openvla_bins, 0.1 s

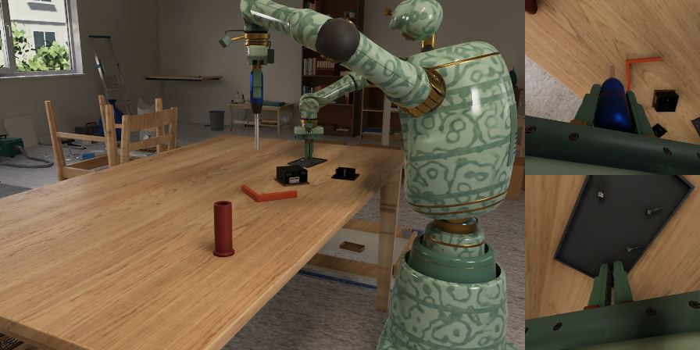R 186 -76 1954, 0 97 25, -99 4 -13, 6. L -16 -217 1274, -1 97 24, -8 -24 97, 34. Base. Camera 427, 0 -97 -25

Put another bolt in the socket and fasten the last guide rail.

128 128 127 128 128 128 8 128 128 128 128 128 128 0 128 128 128
